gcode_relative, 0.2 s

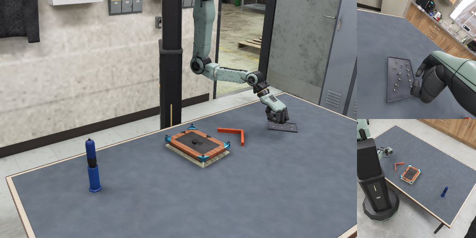R 420 -305 33, 10 -4 -99, 62 -78 9, 2, tips 23 41 129, 24 72 131, 8 52 90, -14 48 79. Base. Camera -209 -1847 836, 7 89 -44, 100 -7 1

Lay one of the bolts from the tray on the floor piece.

G91 G1 X3.7 Y2.6 Z-7.9 A0.0 B0.0 C-2.2 S2.0
